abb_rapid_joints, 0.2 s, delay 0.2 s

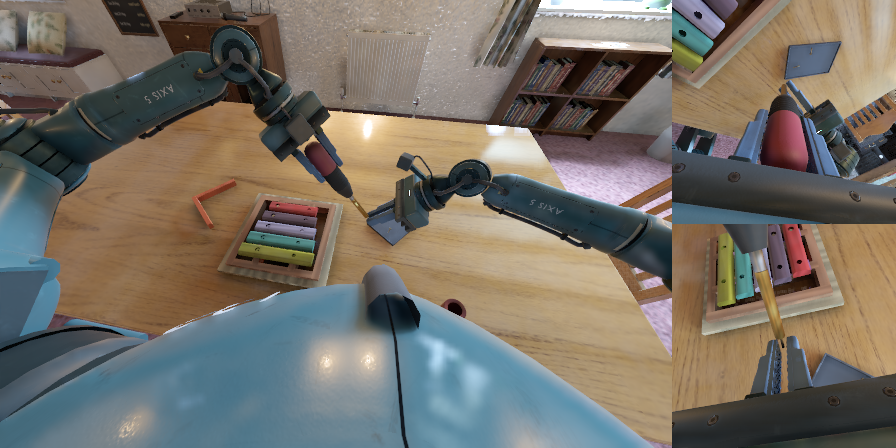R joints 67 41 -82 103 -81 48 -41, 439 -14 96, 0 72 -70, 100 0 0, 8. L joints 78 48 -68 108 -75 75 -83, 438 90 226, 0 -57 -82, 63 -64 44, 35. Torso joints 344. Base. Camera 103 13 504, 59 11 -80, 18 -98 0
T_ROB_R: MoveAbsJ [67.2,40.8,-82.2,102.6,-80.5,48.1,-40.5], vmax, fine, tool0;
T_ROB_R: g_MoveTo 8.4;
T_ROB_L: MoveAbsJ [78.2,47.7,-68.1,108.0,-75.3,75.2,-82.9], vmax, fine, tool0;
T_ROB_L: g_MoveTo 35.5;
Set_torso [344.0];
Set_base [0.0,0.0,0.0];

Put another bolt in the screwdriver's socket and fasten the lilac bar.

T_ROB_R: MoveAbsJ [66.7,43.4,-81.4,103.4,-78.9,48.9,-42.8], vmax, fine, tool0;
T_ROB_R: g_MoveTo 9.2;
T_ROB_L: MoveAbsJ [79.9,49.7,-67.2,108.2,-74.2,78.8,-85.9], vmax, fine, tool0;
T_ROB_L: g_MoveTo 0.0;
